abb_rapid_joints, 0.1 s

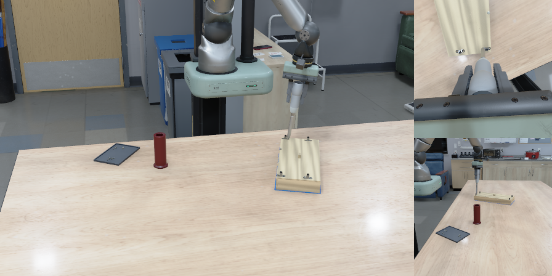R joints 1 31 35 117 -31 46 75, 430 188 186, -3 -10 -99, -35 -93 11, 35. Torso joints 564. Base. Camera 2040 -420 771, -90 17 -39, 19 98 0
MoveAbsJ [0.6,31.3,34.8,116.9,-30.8,45.7,74.9], vmax, fine, tool0;
g_MoveTo 35.0;
Set_torso [563.9];
Set_base [0.0,0.0,0.0];

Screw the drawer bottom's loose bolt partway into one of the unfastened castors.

MoveAbsJ [0.7,31.4,34.7,116.9,-30.8,45.6,74.8], vmax, fine, tool0;
g_MoveTo 25.0;
